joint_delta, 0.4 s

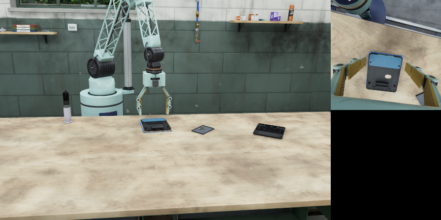R joints -19 26 139 0 15 37, 491 162 63, 0 0 -100, 30 95 0, 147. Torso joints 11. Base. Camera 1950 -577 580, -83 47 -29, 48 87 2

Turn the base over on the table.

R500500499499501501500 B515535495
